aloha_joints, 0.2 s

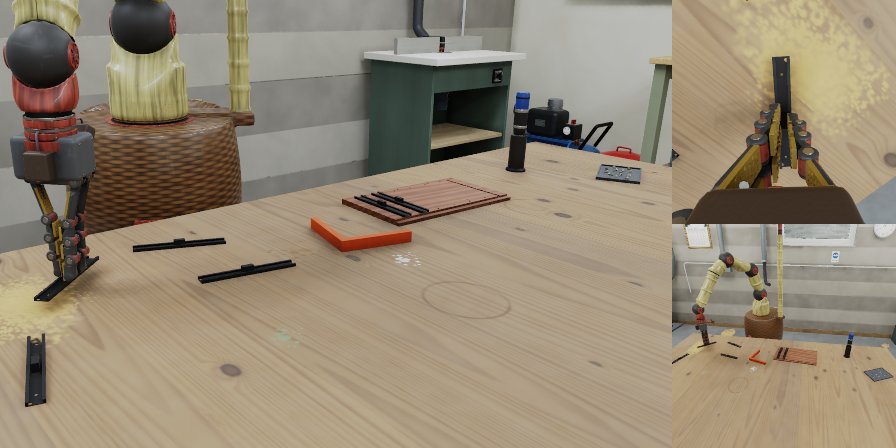R joints 8 19 38 88 0 35 8, 584 -75 42, 0 0 -100, -28 -96 0, 7. Torso joints 165. Base. Camera 1487 134 389, -93 17 -32, 18 98 2
[0.134, 0.330, 0.661, 1.536, -0.006, 0.613, 0.146, 0.05, 0.165, 0.000, 0.000, 0.000]

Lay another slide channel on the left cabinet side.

[0.120, 0.283, 0.645, 1.562, -0.007, 0.651, 0.109, 0.04, 0.165, 0.000, 0.000, 0.000]
